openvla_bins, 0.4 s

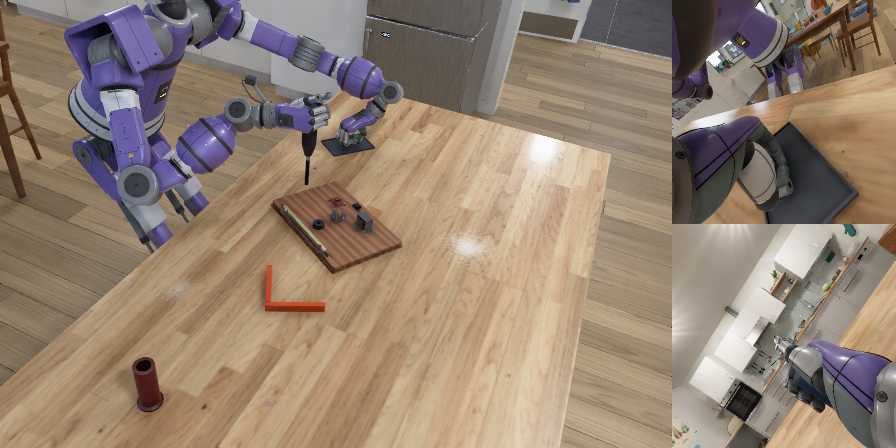R -11 -290 1409, 84 -35 42, 55 51 -67, 0, tips 65 95 80, 21 37 77, 5 34 74, -11 32 72. L 40 -249 1881, -14 79 60, 94 -7 32, 0, tips 17 -39 106, 19 -52 108, 6 -43 74, -10 -40 66. Base. Camera 1717, 8 -78 -62

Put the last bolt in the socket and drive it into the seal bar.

128 128 128 128 128 128 0 128 128 128 128 128 128 128 128 128 128 128 128 128 128 128 128 128 128 0 129 127 126 129 130 126 128 128 125 128 128 125 128 128 128
